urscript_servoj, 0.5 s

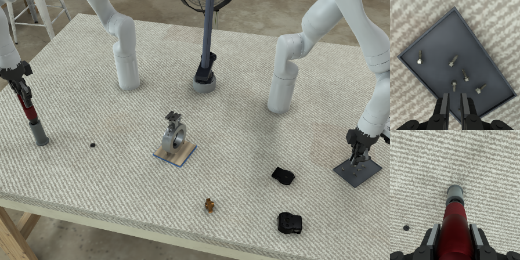R joints -22 25 5 93 -3 62 -2, 472 -524 212, 0 0 -100, -50 -87 0, 35. L joints -24 36 30 118 -32 34 -23, 334 602 53, 0 0 -100, 99 17 0, 13. Camera 1250 253 989, -69 -16 -70, -23 97 0
servoj([-0.3802, 0.4361, 0.0930, 1.6213, -0.0450, 1.0903, -0.0388]) # right
rq_move(151) # right
servoj([-0.4109, 0.6303, 0.5290, 2.0617, -0.5643, 0.5934, -0.4017]) # left
rq_move(216) # left

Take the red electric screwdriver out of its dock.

servoj([-0.3750, 0.3686, 0.1007, 1.4578, -0.0378, 1.3177, -0.0459]) # right
rq_move(182) # right
servoj([-0.4452, 0.6820, 0.4779, 2.0744, -0.6100, 0.5284, -0.3644]) # left
